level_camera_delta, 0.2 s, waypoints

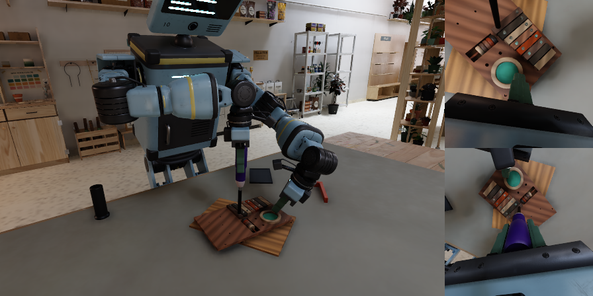R 44 278 674, 0 100 0, -5 0 -100, 34. L 156 428 681, -47 85 25, 47 0 88, 0. Base. Camera 472, -1 31 95, 100 3 0

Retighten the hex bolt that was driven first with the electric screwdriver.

R499501499500500500486 L500502500500500500501 B500500500
